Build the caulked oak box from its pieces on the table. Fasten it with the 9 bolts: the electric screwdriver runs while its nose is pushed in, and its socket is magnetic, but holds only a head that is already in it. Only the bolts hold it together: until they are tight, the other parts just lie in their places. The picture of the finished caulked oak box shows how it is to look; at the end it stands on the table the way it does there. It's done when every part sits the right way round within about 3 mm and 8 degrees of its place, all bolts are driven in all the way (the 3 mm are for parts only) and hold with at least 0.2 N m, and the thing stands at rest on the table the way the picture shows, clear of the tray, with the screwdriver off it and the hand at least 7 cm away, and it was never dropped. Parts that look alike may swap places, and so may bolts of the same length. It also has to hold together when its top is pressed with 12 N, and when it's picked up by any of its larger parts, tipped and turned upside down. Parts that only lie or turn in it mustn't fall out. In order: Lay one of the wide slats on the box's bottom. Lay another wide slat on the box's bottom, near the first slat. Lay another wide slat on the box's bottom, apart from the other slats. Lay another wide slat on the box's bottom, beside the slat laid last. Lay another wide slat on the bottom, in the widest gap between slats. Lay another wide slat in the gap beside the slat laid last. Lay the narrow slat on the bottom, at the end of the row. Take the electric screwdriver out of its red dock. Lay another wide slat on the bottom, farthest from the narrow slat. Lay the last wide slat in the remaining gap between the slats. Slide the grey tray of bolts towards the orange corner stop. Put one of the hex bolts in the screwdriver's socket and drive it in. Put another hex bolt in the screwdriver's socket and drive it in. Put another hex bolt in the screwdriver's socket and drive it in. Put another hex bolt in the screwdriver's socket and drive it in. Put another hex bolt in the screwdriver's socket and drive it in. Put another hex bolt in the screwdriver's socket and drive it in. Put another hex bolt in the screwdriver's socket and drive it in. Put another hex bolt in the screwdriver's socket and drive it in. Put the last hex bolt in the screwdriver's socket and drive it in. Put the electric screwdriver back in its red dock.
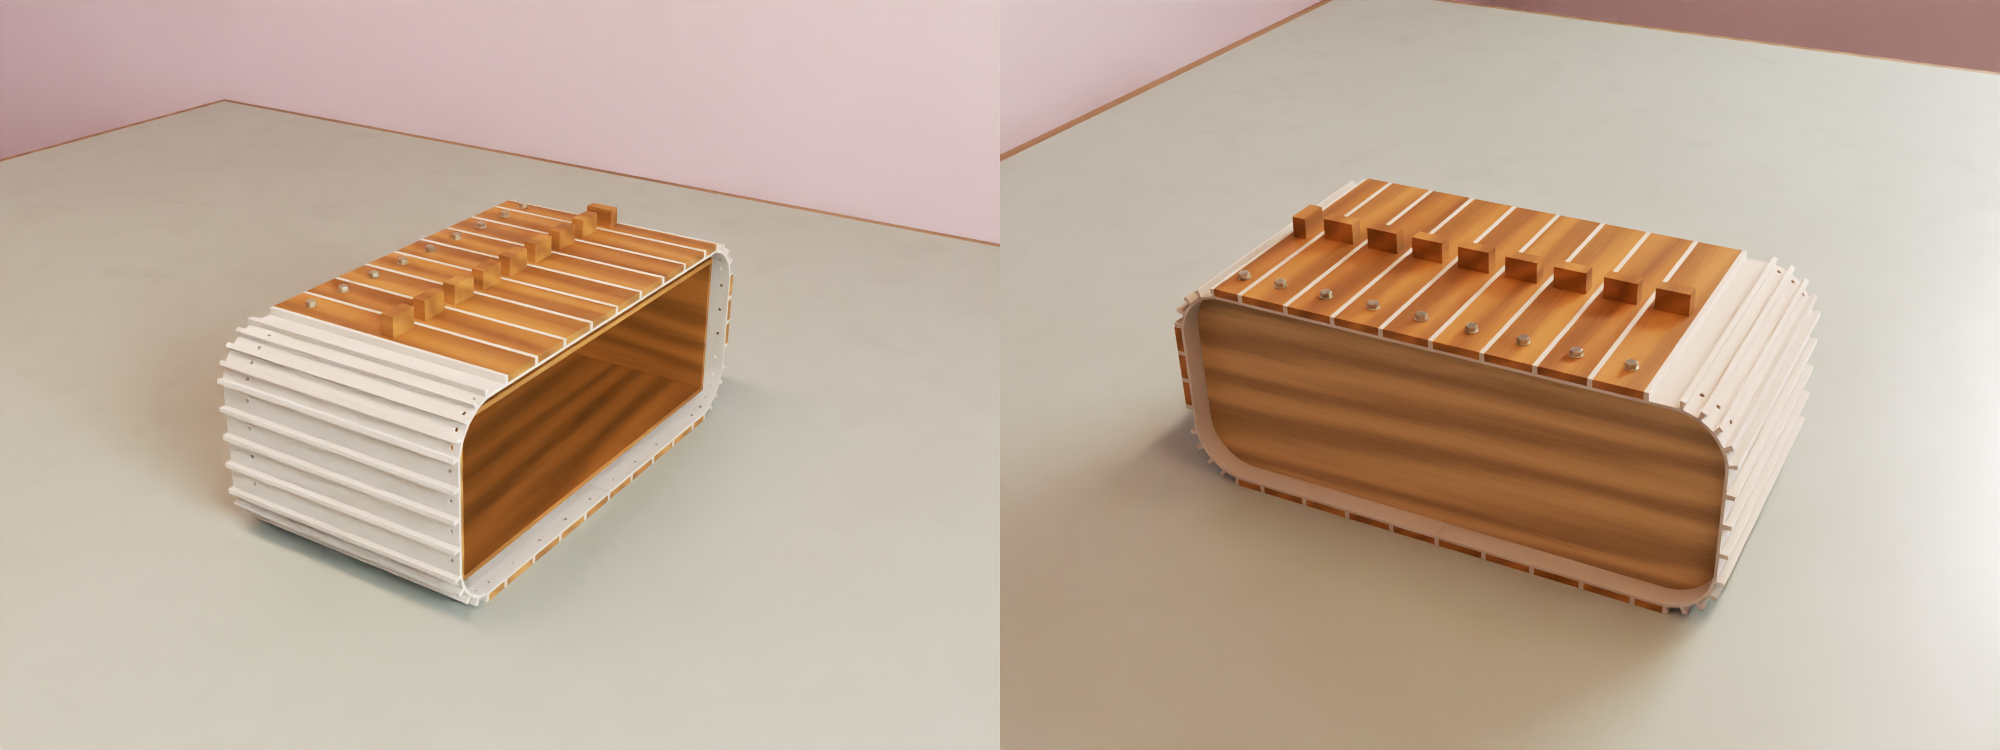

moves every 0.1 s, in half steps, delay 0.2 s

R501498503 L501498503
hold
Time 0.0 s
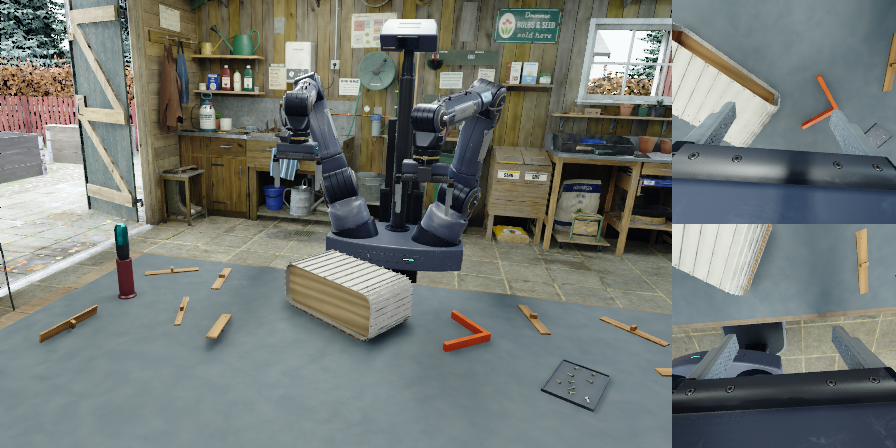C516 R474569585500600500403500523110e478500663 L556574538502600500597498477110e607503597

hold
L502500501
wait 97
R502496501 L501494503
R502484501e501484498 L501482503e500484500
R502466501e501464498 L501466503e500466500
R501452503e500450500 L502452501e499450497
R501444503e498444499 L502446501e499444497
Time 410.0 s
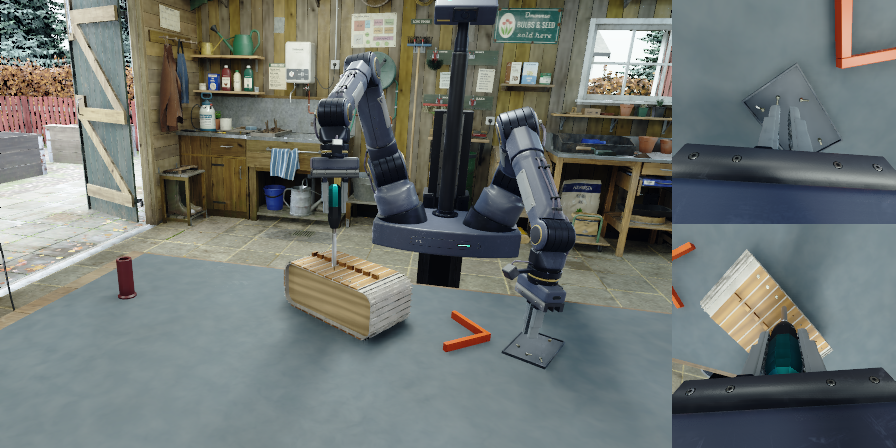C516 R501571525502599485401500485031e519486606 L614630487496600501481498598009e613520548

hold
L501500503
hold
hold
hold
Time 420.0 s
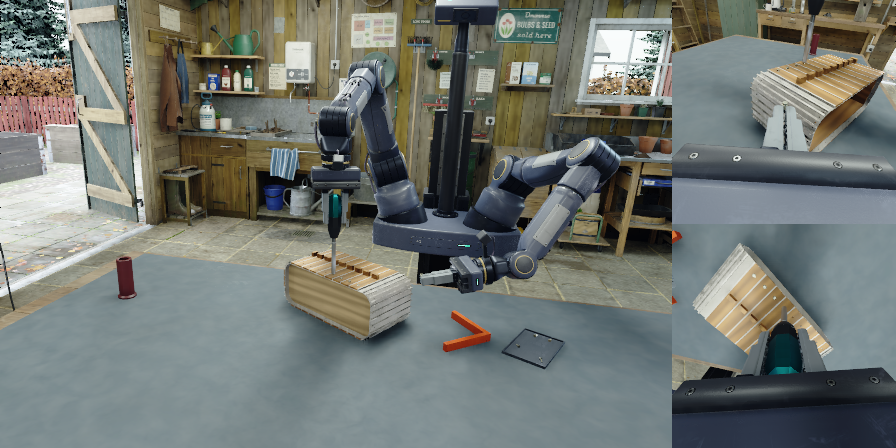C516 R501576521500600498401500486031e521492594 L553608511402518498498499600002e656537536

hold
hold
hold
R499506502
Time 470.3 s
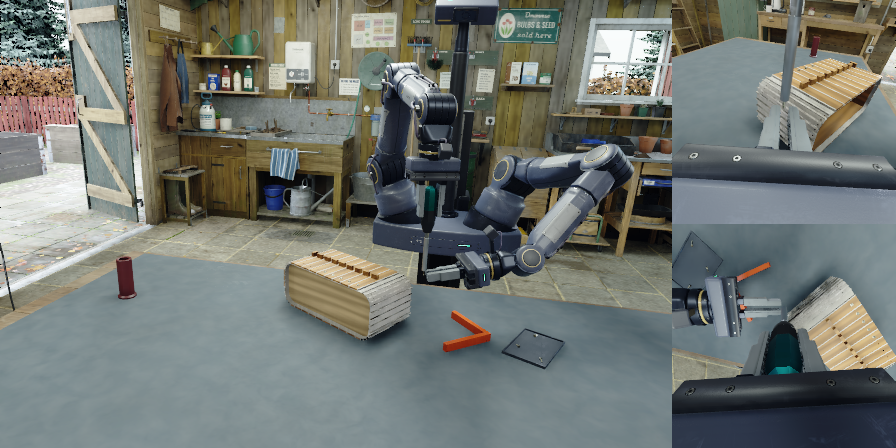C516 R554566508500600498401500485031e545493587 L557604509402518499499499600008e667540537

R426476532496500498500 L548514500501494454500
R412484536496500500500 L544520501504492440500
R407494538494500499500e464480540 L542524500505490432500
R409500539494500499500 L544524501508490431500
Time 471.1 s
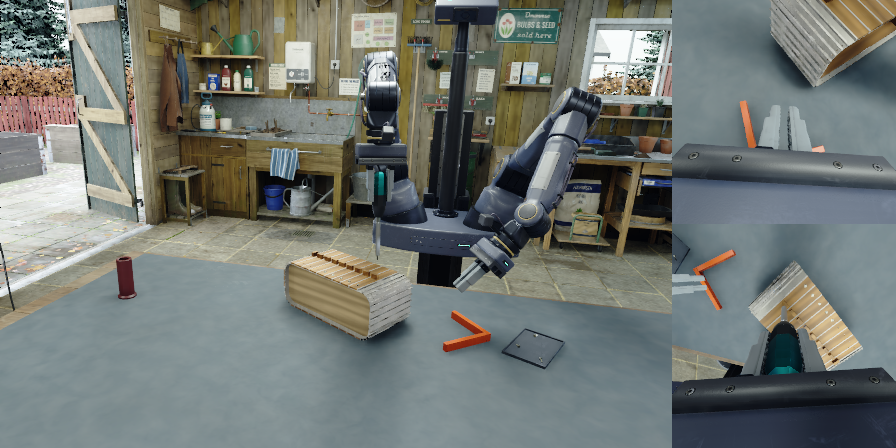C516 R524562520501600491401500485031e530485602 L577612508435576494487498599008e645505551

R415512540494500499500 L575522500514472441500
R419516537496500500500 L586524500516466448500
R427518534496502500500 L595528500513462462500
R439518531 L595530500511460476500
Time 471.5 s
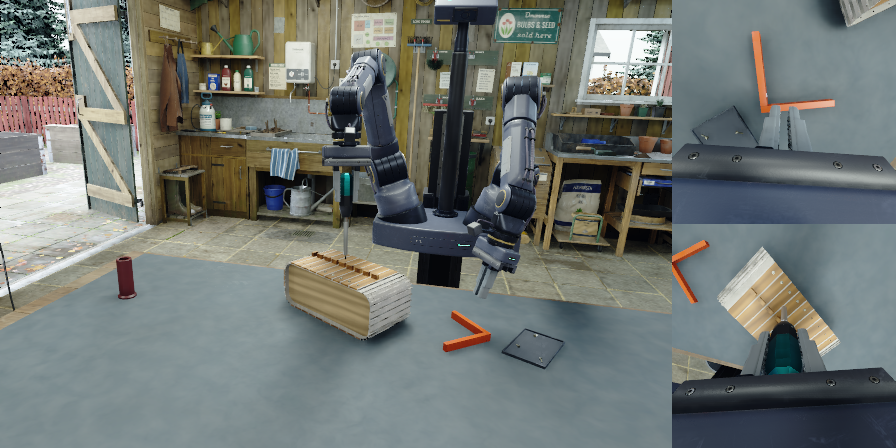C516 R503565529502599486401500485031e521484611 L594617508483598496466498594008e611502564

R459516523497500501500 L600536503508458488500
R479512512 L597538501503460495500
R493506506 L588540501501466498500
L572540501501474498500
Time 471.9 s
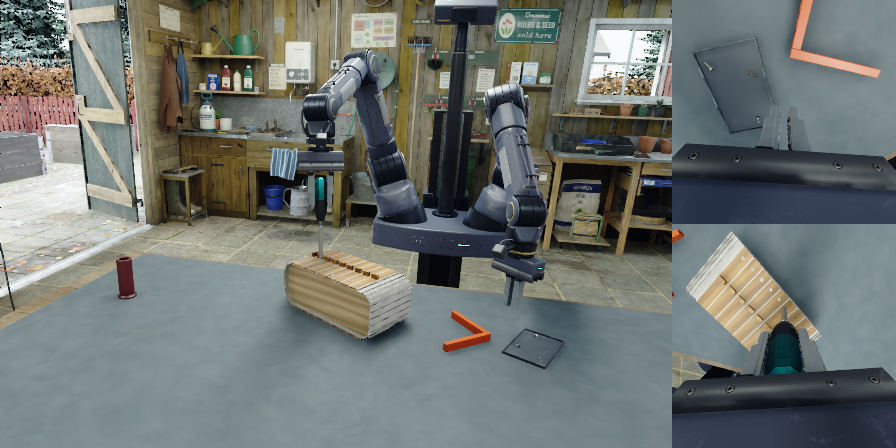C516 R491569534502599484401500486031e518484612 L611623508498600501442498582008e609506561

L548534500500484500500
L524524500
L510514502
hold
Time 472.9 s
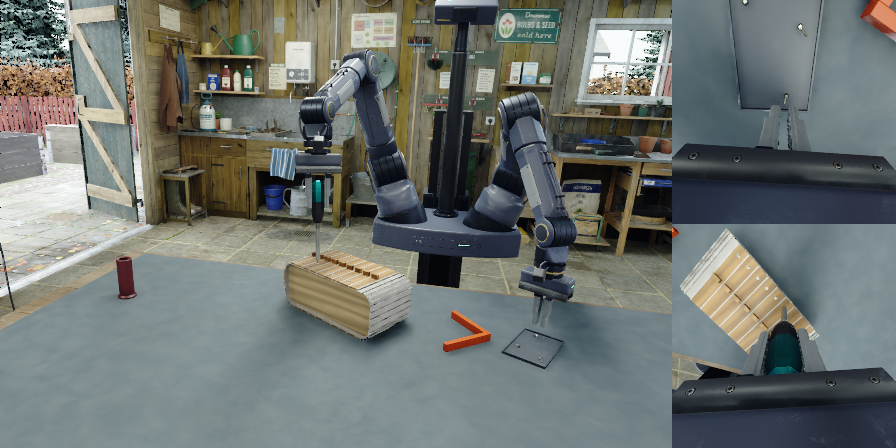C516 R490570535502599484401500486031e518484612 L627633508499600501427498568008e615511553

hold
hold
hold
hold
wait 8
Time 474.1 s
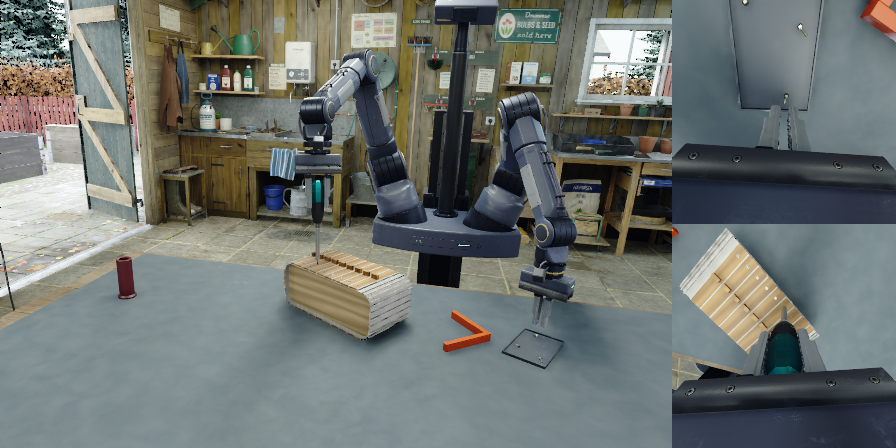C516 R490570535502599484401500486031e518484612 L627633508499600501427498568008e615511553

hold
hold
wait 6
R501498503 L500502500500502500500
R501504503 L496508498500508500500
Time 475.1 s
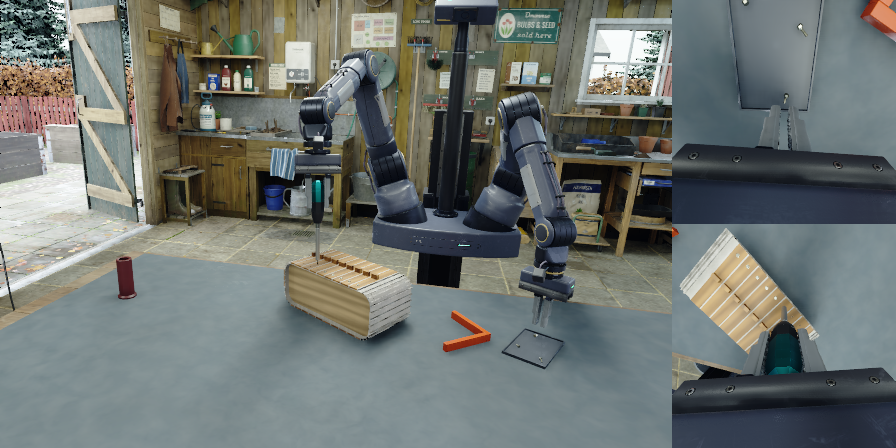C516 R490570535502599484401500486031e518484612 L627633508499600501427498568008e615511553

R501508503 L495512497500514500500
R503508504 L495512496500514500500
R503506504 L495512496500514500500
R503504504 L496516498500510500500
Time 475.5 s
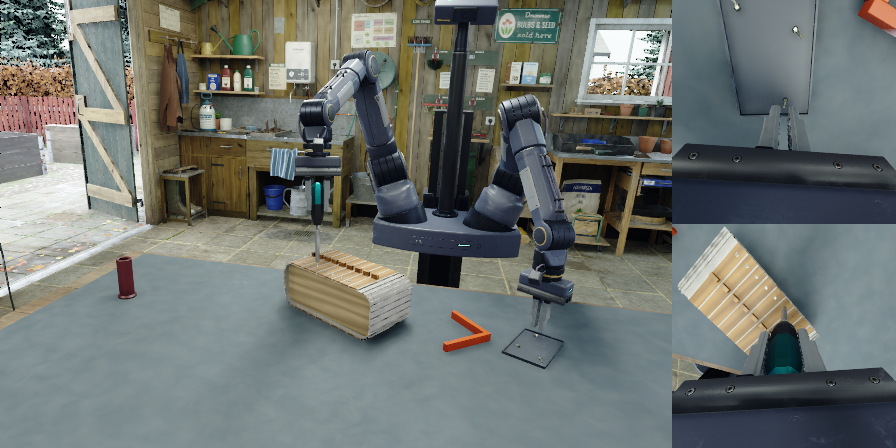C516 R490572535502599484401500486031e517484612 L627635507499600501432498573008e615512552

R501502503 L497518501
R502502501 L499514502
L500510500
R501500503 L502508501
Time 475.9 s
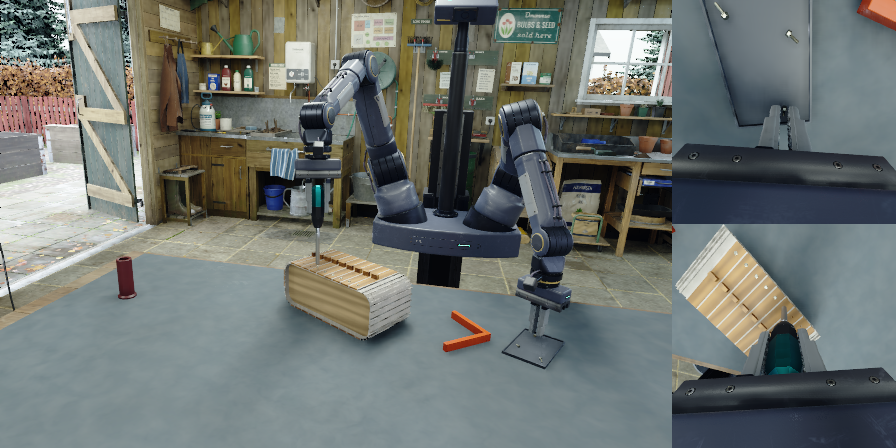C516 R490574535502599484401500486031e517485612 L626639507499600502436498577008e615515550

L501506503498502499492
R500498504
R500498504 L499498502500500500500
R499498506 L502498501
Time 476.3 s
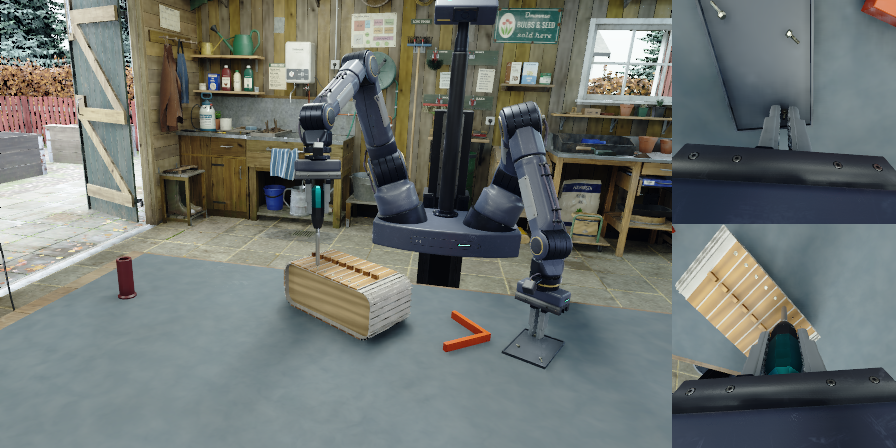C516 R490574535502599484401500486031e517485611 L626641507500600501437499578008e615516549

hold
R501500503
L500498500
L496498498
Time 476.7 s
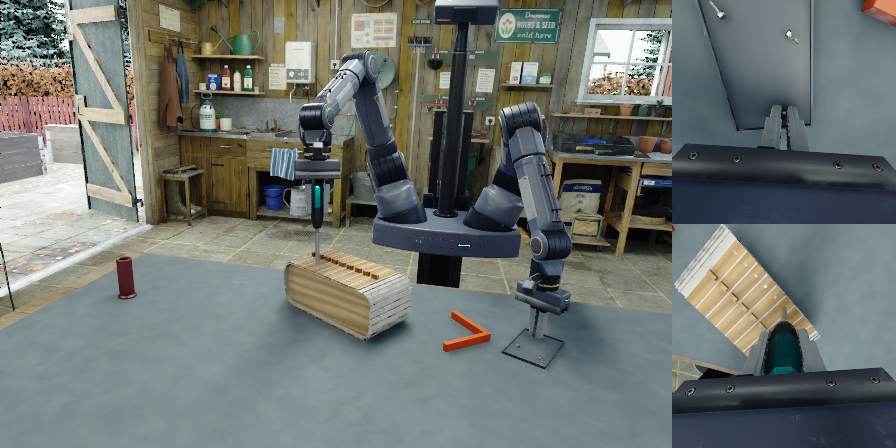C516 R490574535502599483401500486031e517485612 L626641507499600501437499577006e615516549

L494498495
L494498493
L496498494499500502514
L499498497499500502505
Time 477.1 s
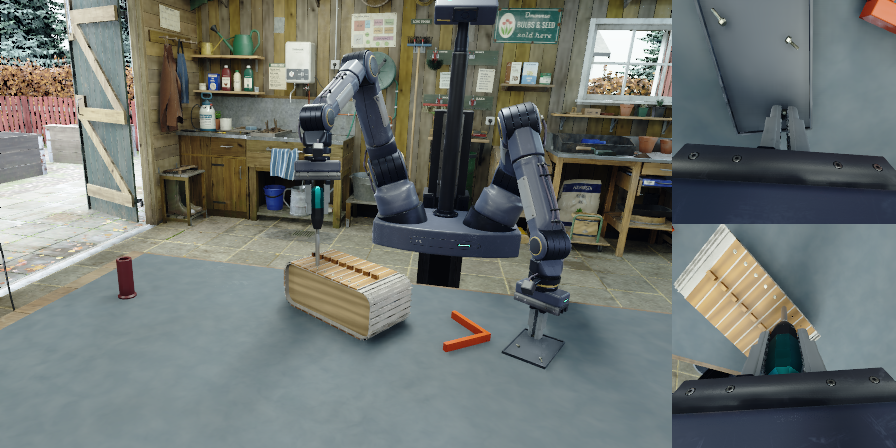C516 R490575535502599484401500486031e517485612 L625641506500600501437499577006e614517549

hold
hold
R502498501
hold
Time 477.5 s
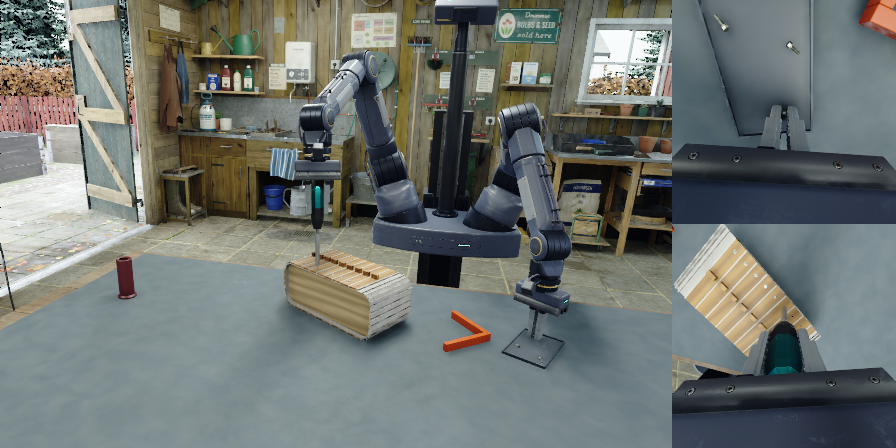C516 R490575535502599484401500486031e517485612 L624640505499600501437498577011e614517549

hold
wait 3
L501496503
L501488503
L503478504500500500503
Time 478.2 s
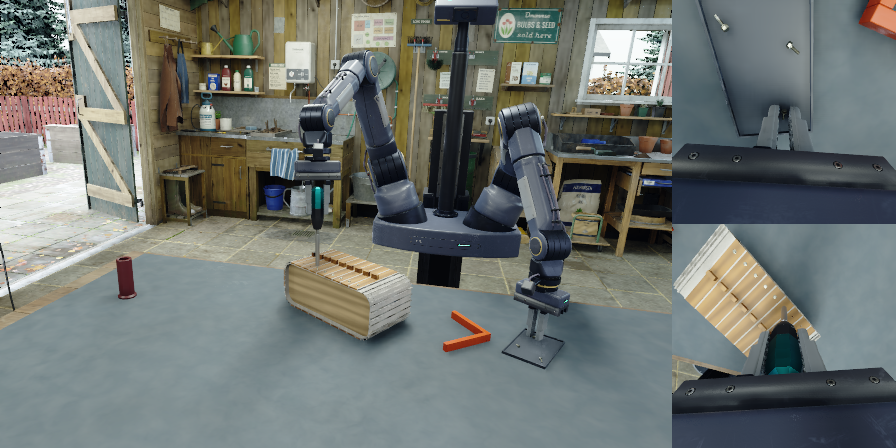C516 R490575535502599484401500486031e517485611 L624640505499600501437498577011e614517549

L506468507
L509468509
L509478509
L507490508500500500503
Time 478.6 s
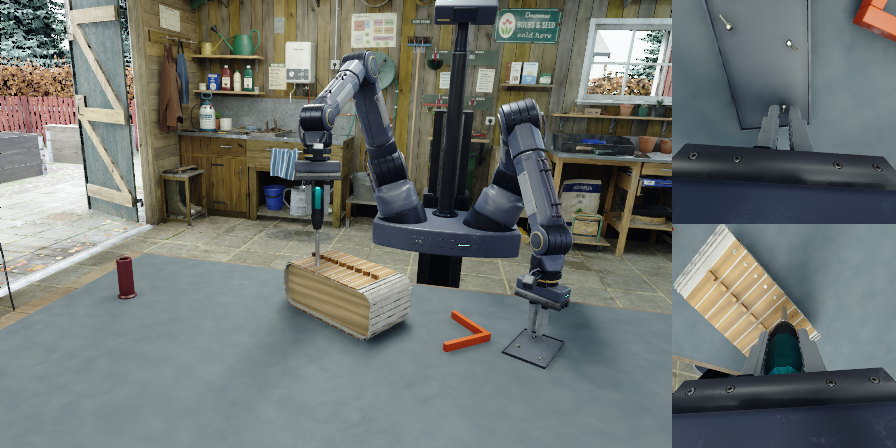C516 R490575535502599484401500486031e517485611 L625636506499600501437498577011e615514551

L505496504500500500495
hold
hold
L501498503500500500505
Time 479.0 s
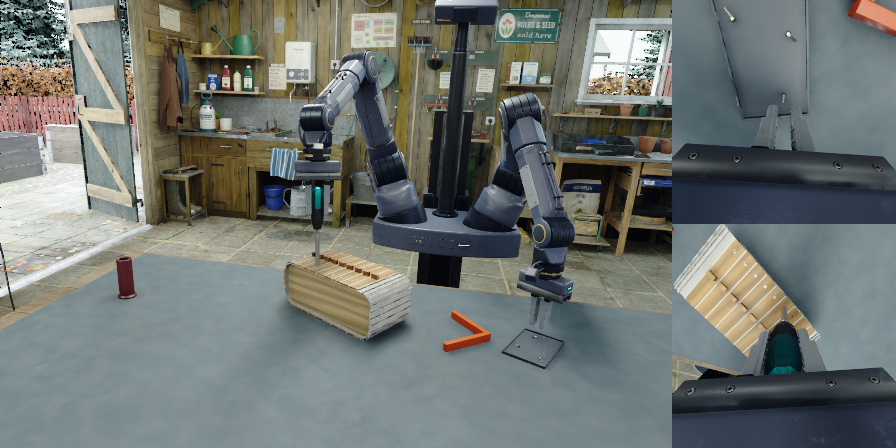C516 R490575535502599484401500486031e517485611 L626633507499600501436498577014e616511552

hold
hold
L502500501
hold
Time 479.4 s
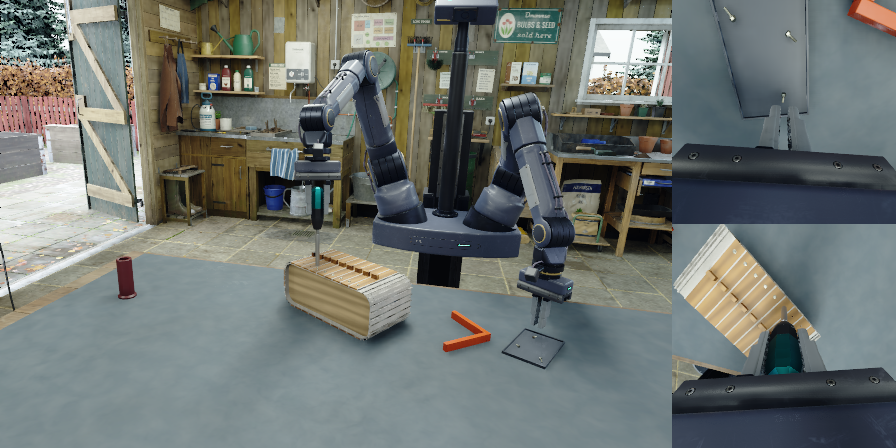C516 R490575535502599484401500486031e517485611 L626633507499600501437498577009e616511552

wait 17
L502500501
R502496496504500502500 L502510501500502500500
R502496492508500502500 L504520502500504500500
R503498488510500502500 L504524502500504500500
R503498488510500502500 L502522501
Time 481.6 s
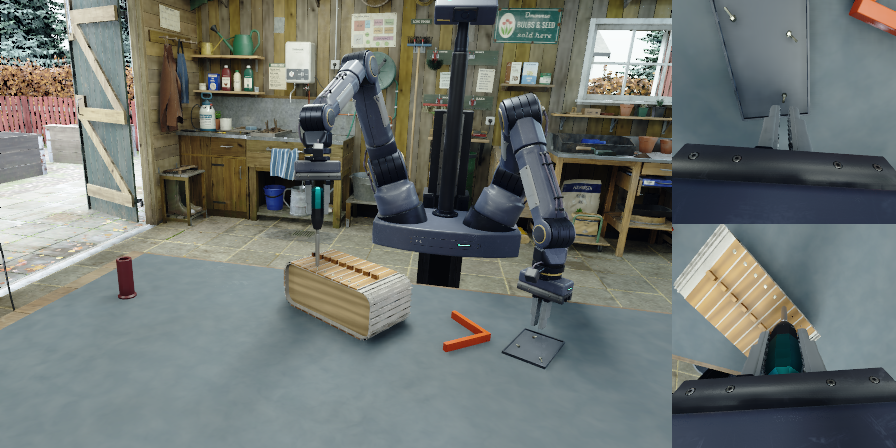C516 R490575535502599485401500486031e517485611 L626634507499600501437498578009e616512552

R503498488510500502500 L500518500
R502498490510500502500 L500512500
R502500492508500502500 L500506500
R503502495506500501500 L501504503
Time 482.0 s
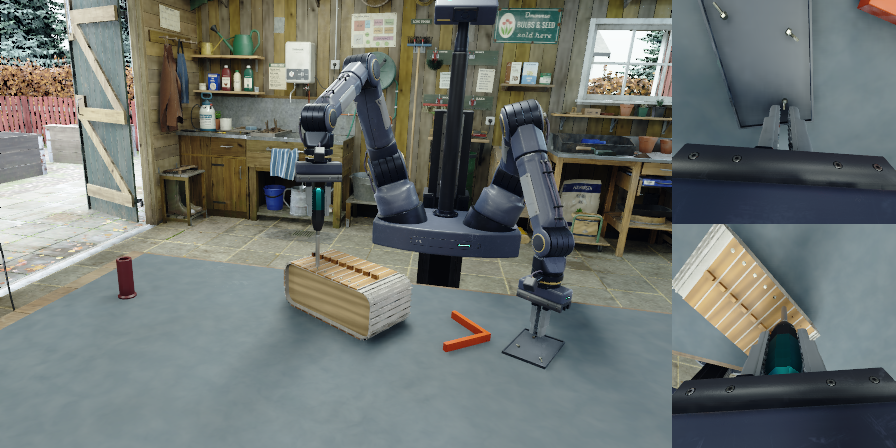C516 R491575532501600493401500486031e518487604 L626639507499600502438498579009e616515549

R503502499 L501502503
R502504501 L502502501500500500491
R501506503 L502500501
R501508503
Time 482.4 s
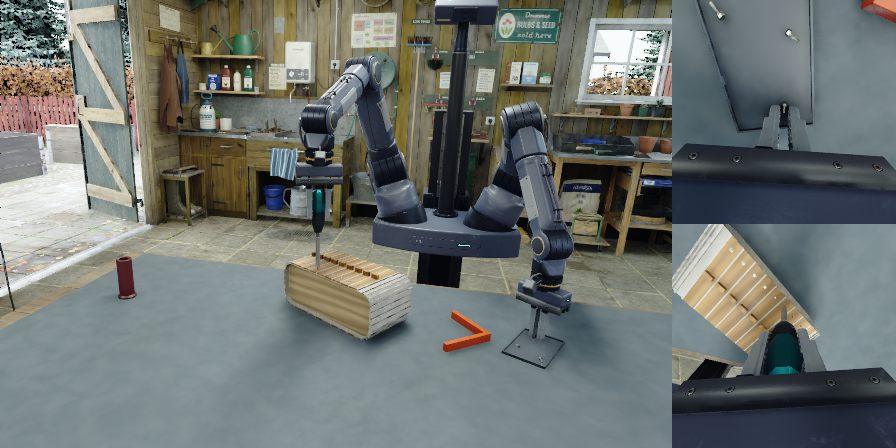C516 R491575530500600498401500485031e519489600 L626641506499600501438498579009e616516549

R501508503
R499508502
R499508502
hold
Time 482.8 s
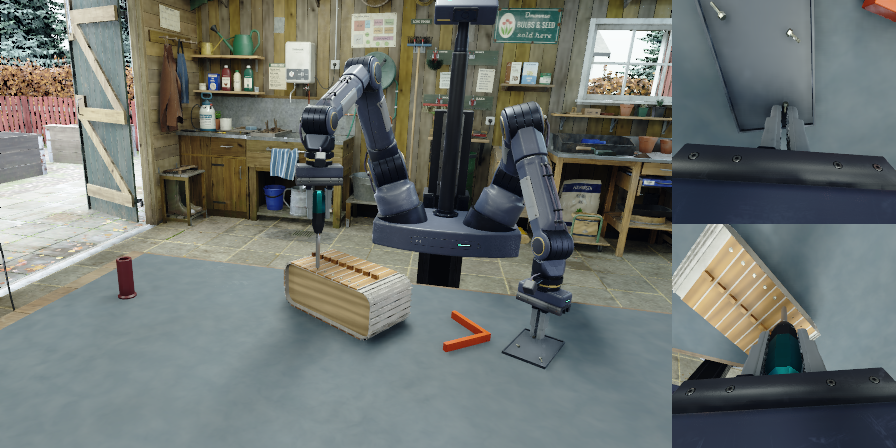C516 R491576530500600498401500485031e519489600 L626641506499600501438498579002e616516549

hold
R501506503
hold
hold
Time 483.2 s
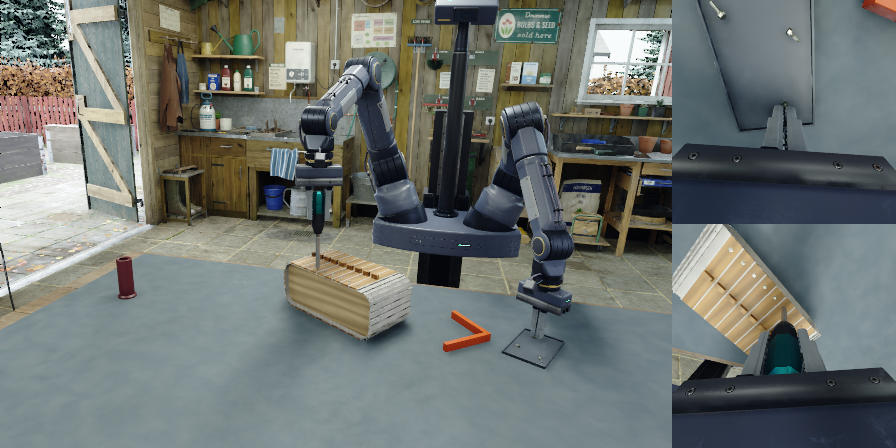C516 R491576530501600498401500485031e519489600 L626641506499600501438498579002e616516549

hold
R501508503
hold
hold
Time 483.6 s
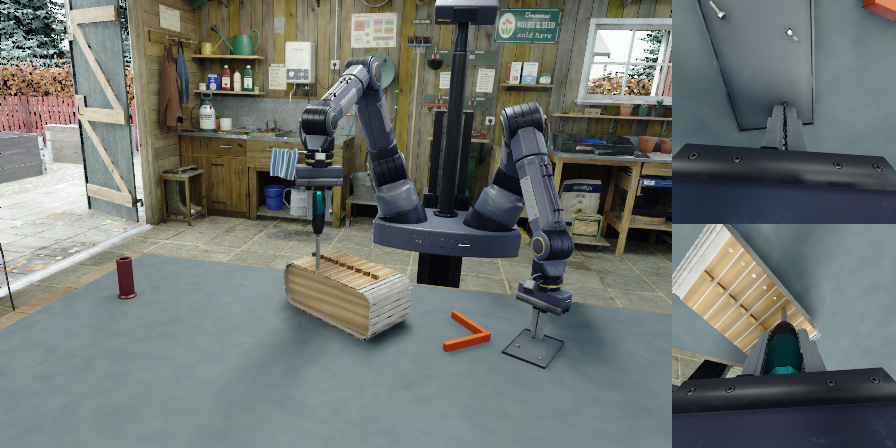C516 R491576530500600498401500485031e519489600 L626641506499600501438498579002e616516549

hold
hold
hold
hold
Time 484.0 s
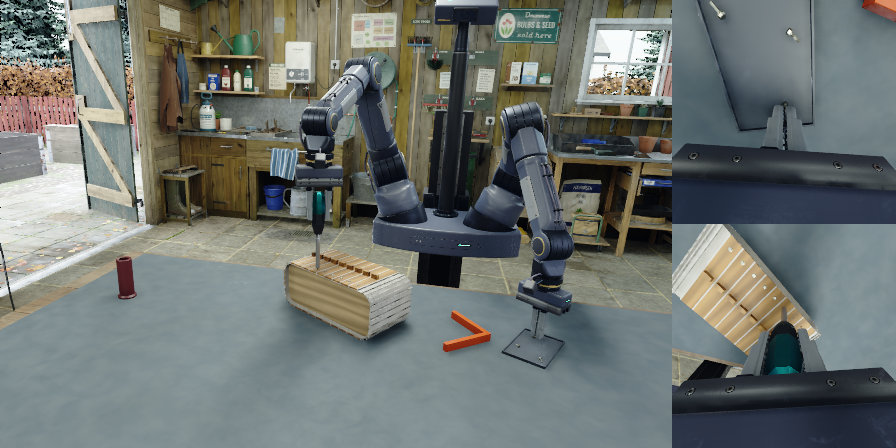C516 R491577530500600498401500485031e519489600 L626641506499600501438498579002e616516549

hold
hold
R500508500
hold
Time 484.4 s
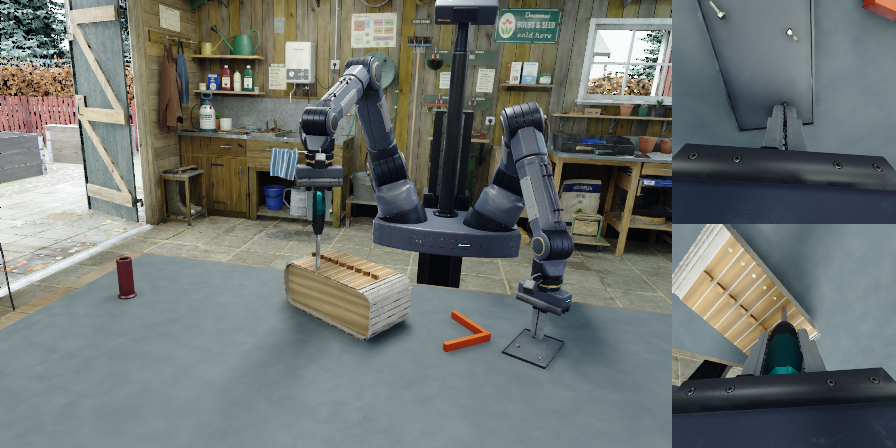C516 R491577530500600498401500485031e519489600 L626641506499600501438498579002e616516549

hold
hold
hold
R499508502
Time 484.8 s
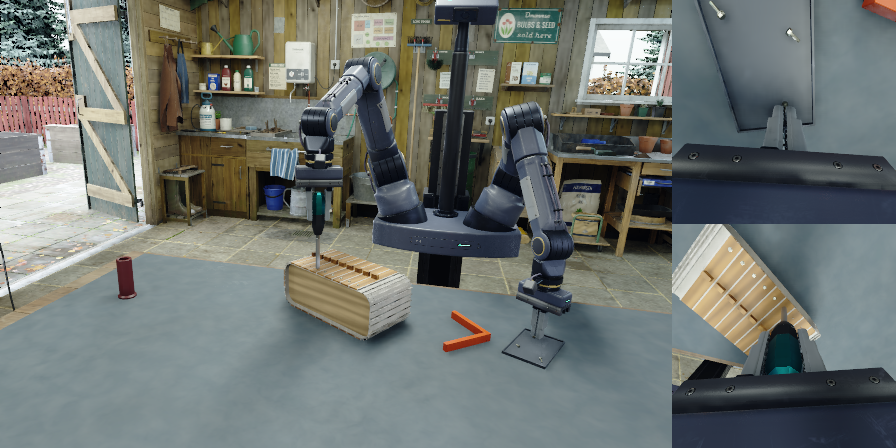C516 R491577530501600498401500485031e519490599 L626641507499600501438498579002e616516549

hold
hold
hold
hold
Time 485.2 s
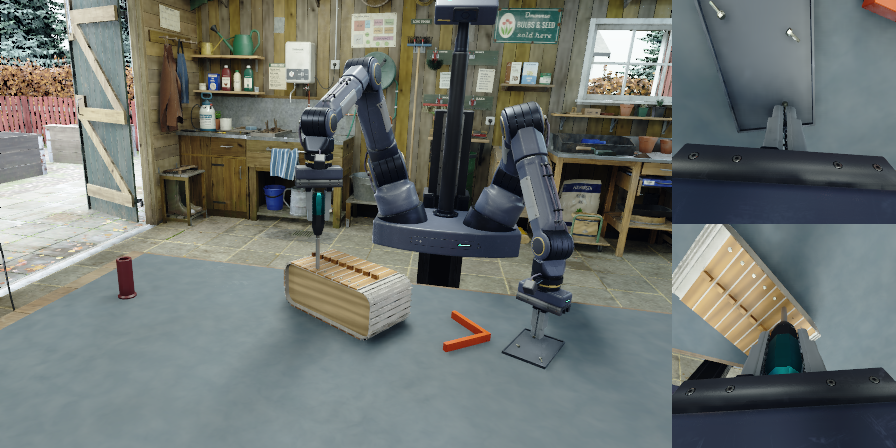C516 R491577530501600498401500485031e519490599 L626641507499600501438498579002e616516549

hold
hold
hold
hold
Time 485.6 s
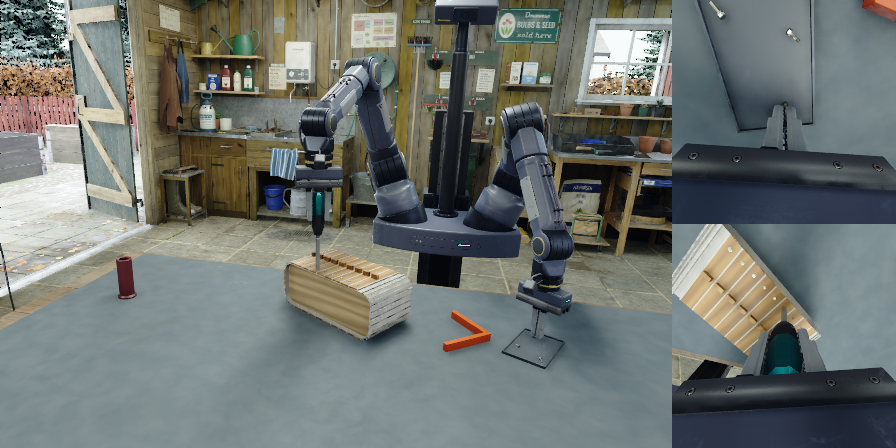C516 R491577530501600498401500485031e519490599 L626641507499600501438498579002e616516549

hold
hold
hold
hold
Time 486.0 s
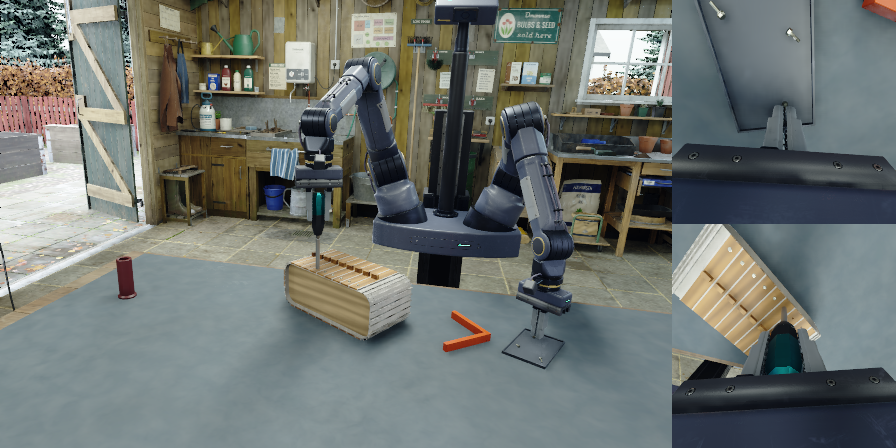C516 R491577530501600498401500485031e519490599 L626641507499600501438498579002e616516549

hold
hold
hold
hold
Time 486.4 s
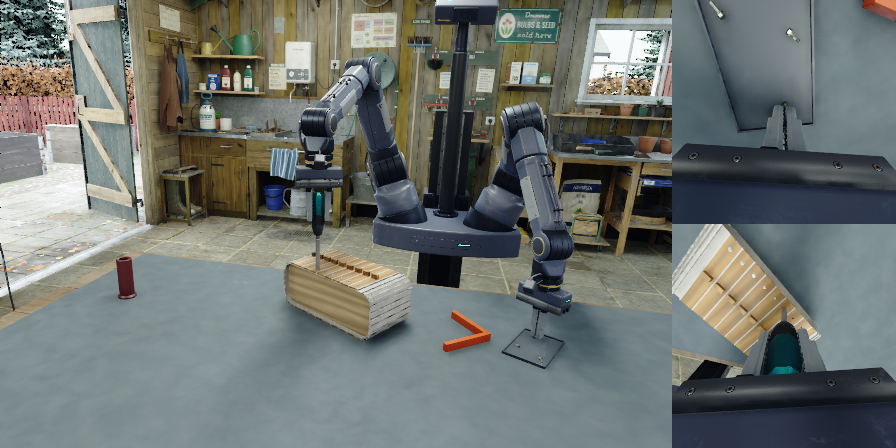C516 R491577530501600498401500485031e519490599 L626641506499600501438498579002e616516549

hold
hold
hold
hold
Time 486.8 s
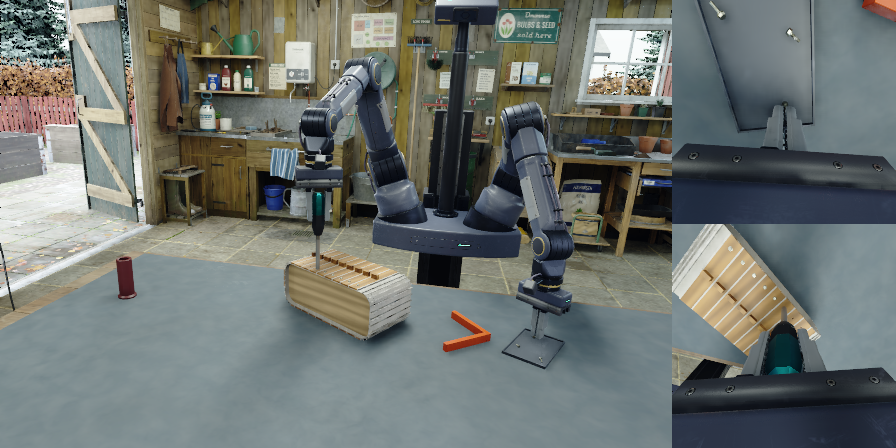C516 R491577530501600498401500485031e519490599 L626641506499600501438498579002e616516549

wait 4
L499494502
L499488502
L501480503
L497470501500502500500
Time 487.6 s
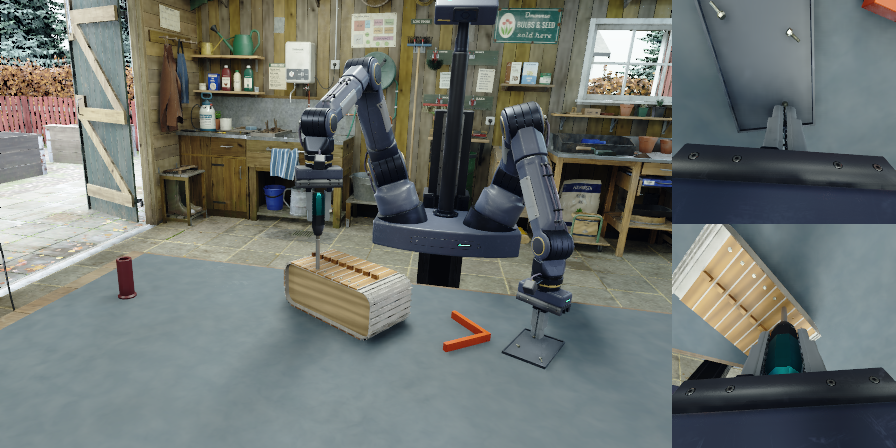C516 R491577530501600498401500485031e519490599 L626640507499600501438498579002e616516549

L478456501500504500500
L454450505500508500500
L430452507497516501500
L417462508498524504500
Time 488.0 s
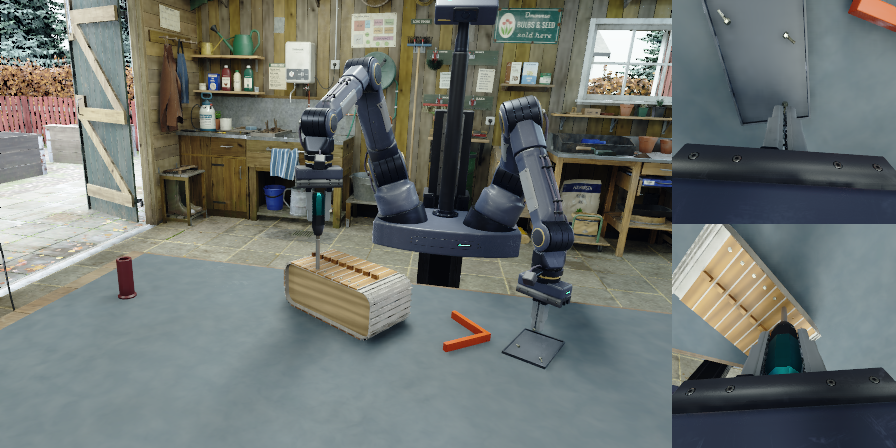C516 R491577530501600498401500485031e519490599 L623633507499600501440498580002e613510554

L406468507497528507500
L400470506492530516500
L400474506487530527500
L405478504486528540500
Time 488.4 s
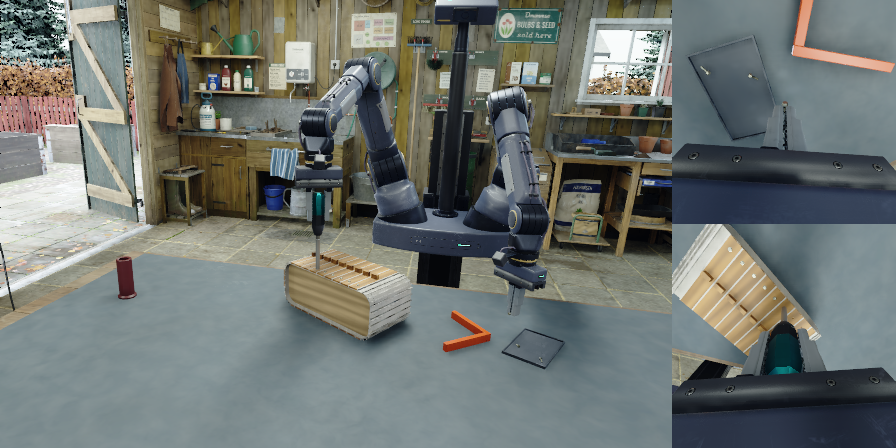C516 R491577530501600498401501485031e519490599 L608626508497600500453498588002e609507560

L410480504485526551500
L416480505485524557500
L425480505485520561500
L431478505487518565500
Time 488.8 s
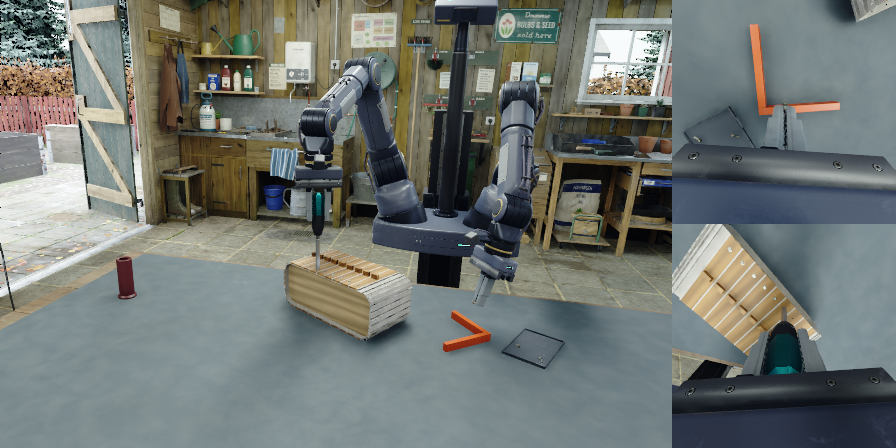C516 R491577530501600498401501485031e519490599 L586621509470595494473498596002e619503558

L437476504489514566500
L439472503490512568500
L443470504492512569500
L446468503493512567500
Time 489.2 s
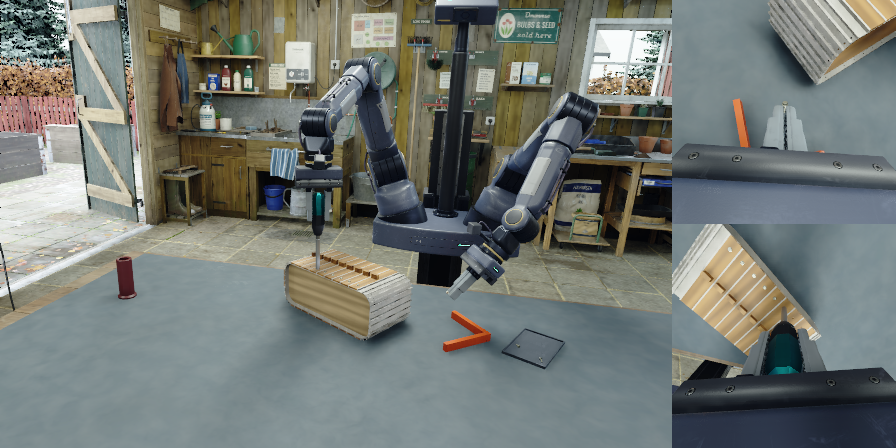C516 R491577530501600498401500485031e519490599 L570617510430571493488498599002e650513546

L453470502496508560500
L460474501497506549500
L471482502497502530500
L477488502500500513500
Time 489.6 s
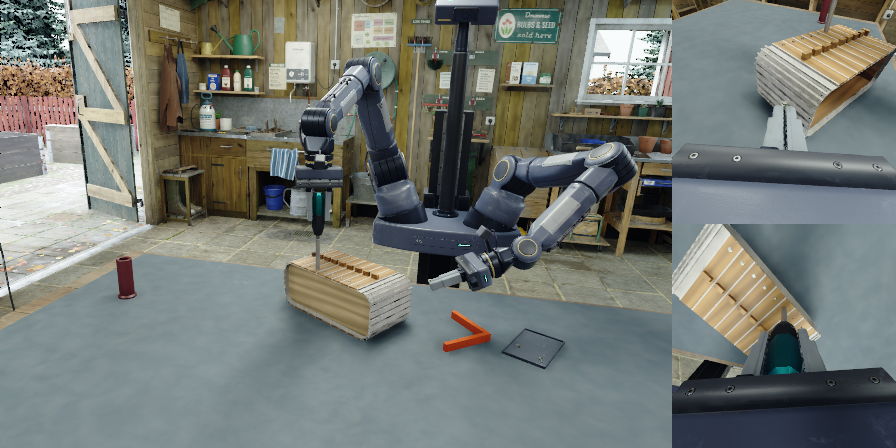C516 R491577530501600498401500485031e519490599 L557610510404528497497499600002e671548537

L488494503
hold
hold
hold
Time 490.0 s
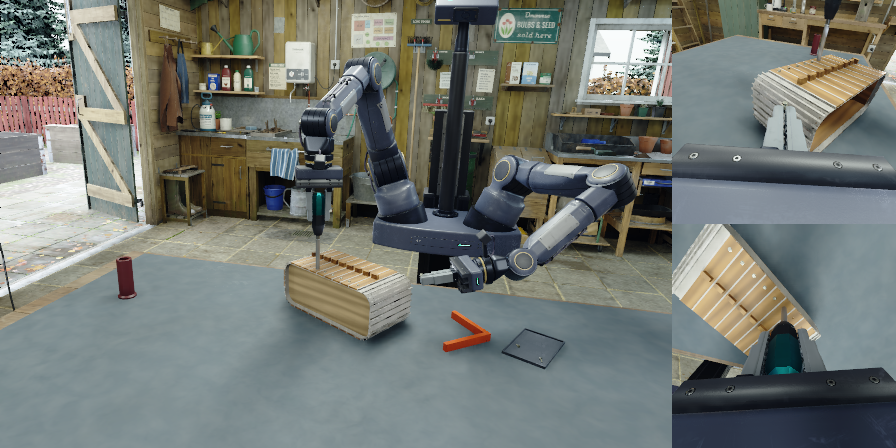C516 R491577530501600498401500485031e519490599 L553607510402518498498499600002e671552536

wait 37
R499504502
R502500501
R504496500499500506500
R515496496502500514500
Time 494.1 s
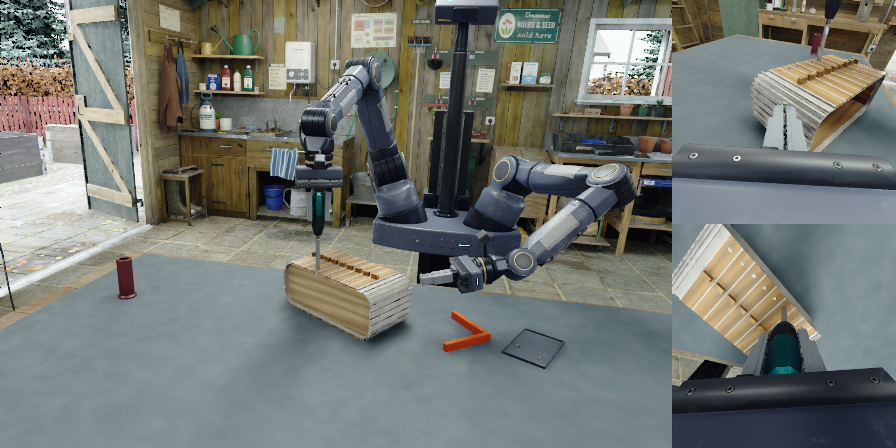C516 R491577530501600498401500486031e519490599 L553608510402518498498499600002e671552536

R523498493505500522500
R531500490509500528500
R534502489509500528500
R534504489508500530500
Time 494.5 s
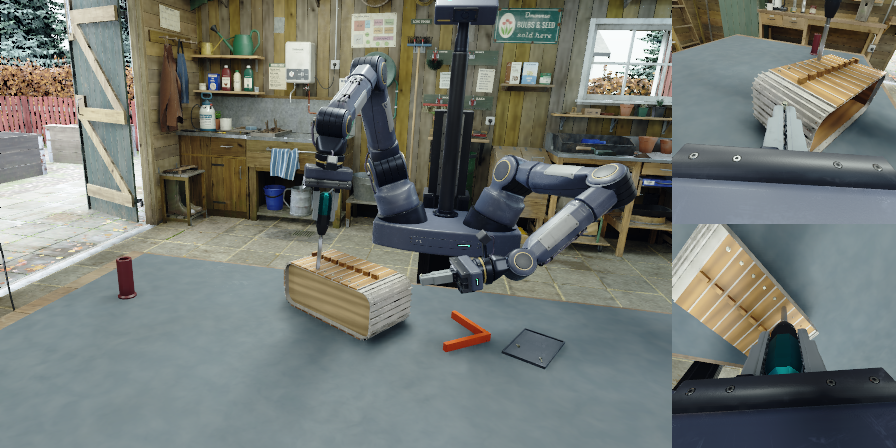C516 R495577529489599502402489485031e523489598 L553608510402518498498499600002e671552536

R536506490508500530500e563510465
R533508491509500528500
R530506492508500526500
R520494496504498515500
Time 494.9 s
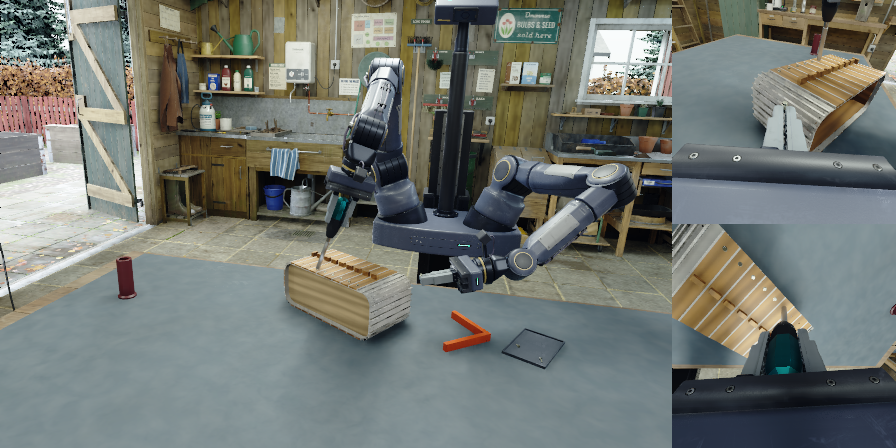C516 R502578526466594510407468484031e535490592 L553608510402518498498499600002e671552536

R514480498
R528462493500500496500
R553450485498502490500
R578456475493502481500
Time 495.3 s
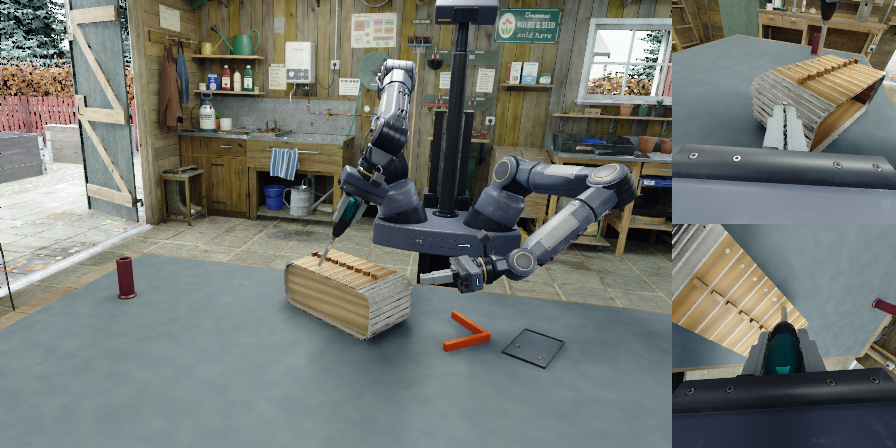C516 R508575524459590512410461483031e543491589 L553608510402518498498499600002e671552536

R597466468490502473500
R604474467490502469500
R607476464489500466500
R604480462488500468500
